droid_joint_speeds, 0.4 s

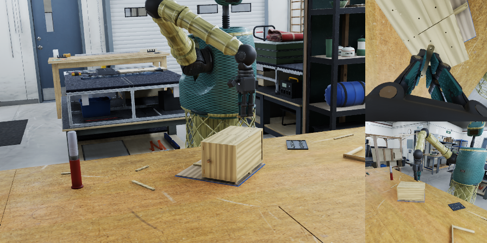R joints 135 34 32 101 -55 -61 -45, 758 -258 245, 0 -1 -100, -99 12 0, 12. Torso joints 612. Base. Camera 2343 -1089 626, -92 32 -22, 34 94 -5

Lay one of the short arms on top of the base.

[0.00, 0.02, -0.01, 0.03, -0.01, 0.02, 0.00, 1.00, 0.000, 0.000, 0.000, 0.000]
